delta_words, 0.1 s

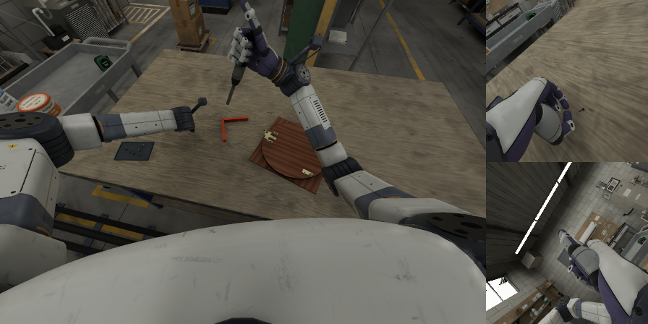R -27 183 414, -69 -38 -62, -53 -32 78, 0, tips 68 94 79, 22 37 68, 6 32 60, -11 29 58, -27 37 69. L -241 582 505, 14 97 18, 74 2 -67, 0, tips 17 -38 106, 19 -56 108, 6 -43 74, -10 -40 66, -21 -39 60. Base. Camera 608, 0 87 50, 100 0 0

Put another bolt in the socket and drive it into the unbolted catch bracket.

R up 1 tipaway 0t496502500i500501496m499504496r499503497l500501497 L right 5 down 6 away 7 cw 1i500500500m500500499r500500500l501500499 B500500500
